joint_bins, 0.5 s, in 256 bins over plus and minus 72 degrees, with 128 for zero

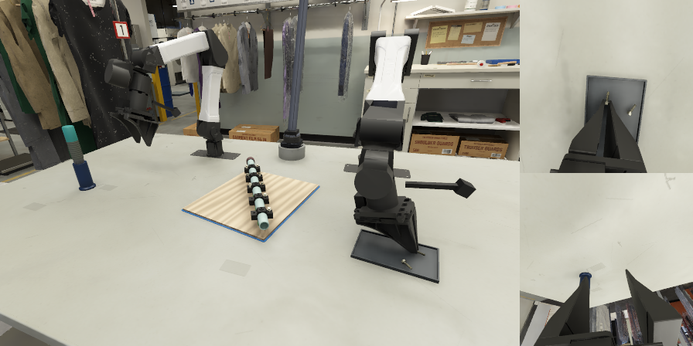R joints -23 -13 116 53 88 -4, 312 -402 127, 40 -12 -91, 31 95 0, 61. L joints 2 28 98 51 106 -103, 463 371 19, 6 27 -96, 97 -26 -1, 8. Camera 971 268 381, -84 -35 -41, -37 93 -4

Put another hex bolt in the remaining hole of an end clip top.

128 128 128 128 128 128 209 130 123 126 126 121 138 0
